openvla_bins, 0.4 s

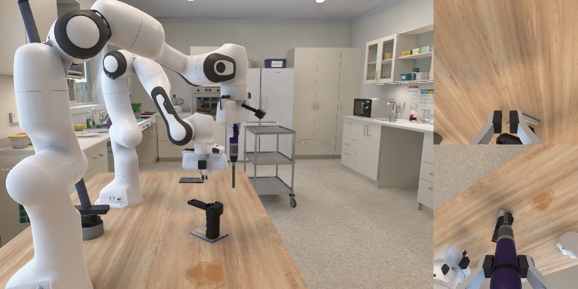R 58 -39 1051, 1 99 15, -45 14 -88, 30. L -53 143 1390, 1 99 15, 98 2 -22, 9. Camera 524, 0 -99 -16

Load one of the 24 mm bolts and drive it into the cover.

129 126 135 127 132 128 1 120 127 202 126 99 124 31
